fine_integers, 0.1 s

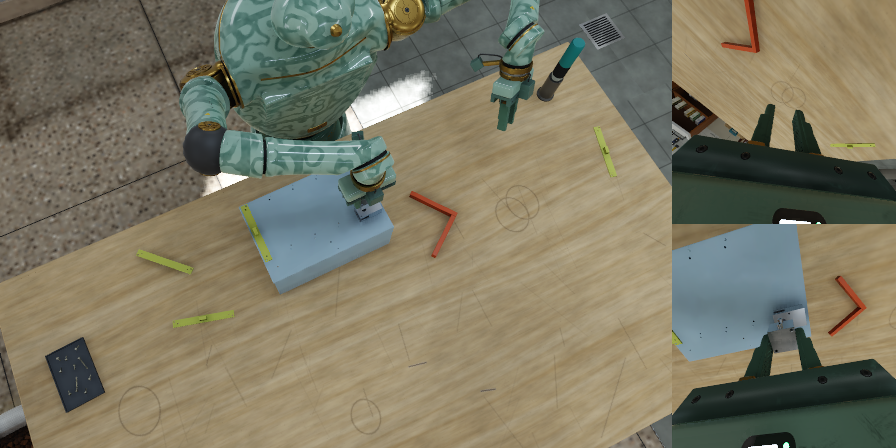R 488 -24 234, 0 1 -100, -1 100 1, 32. L 449 363 216, 46 -16 -88, -38 86 -35, 26. Base. Camera 862 -271 1384, -29 13 -95, 43 90 0
48785,-2441,23369,-114,31400,194,3189,44947,36315,21630,-6378,26162,-3743,2617,0,0,0

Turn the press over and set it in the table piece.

48713,-2462,22616,-251,31443,68,0,44911,36263,21670,-6373,26163,-3758,2617,0,-2,0
